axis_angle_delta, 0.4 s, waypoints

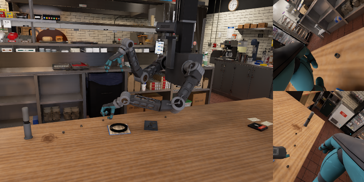R 597 13 373, 0 0 -100, 100 -1 0, 96, tips 15 -12 123, 21 106 124, 4 106 125, -13 107 122. L 702 141 55, 34 0 -94, -56 80 -20, 14, tips 17 -26 106, 17 -67 108, 6 -43 74, -10 -40 66. Base. Camera 1023 1426 623, -38 -88 -27, -92 39 3

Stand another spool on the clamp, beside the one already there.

left position: 0.4 -5.2 -2.0; rotation: -0.43 0.72 0.54 28.3; gripper: 1.4; thumb: 0.0 0.0 0.0; index: 0.0 0.0 0.0; middle: 0.0 0.0 0.0; ring: 0.0 0.0 0.0
